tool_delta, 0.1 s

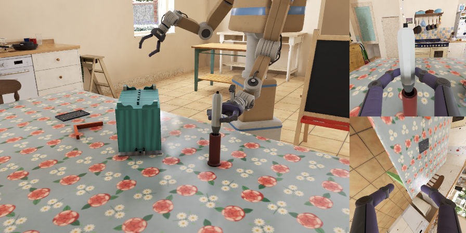R -172 196 1722, -64 75 -17, -69 -66 -31, 58, tips 0 -38 146, 0 37 147. L 135 327 901, -56 1 -83, -83 0 56, 23, tips 0 20 145, 0 -20 146. Base. Camera 494, 0 33 94, 100 1 0

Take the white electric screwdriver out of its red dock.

R500500499500500500501t500500500i500501500 L538500500479501500485t500474488i500538479 B500500500
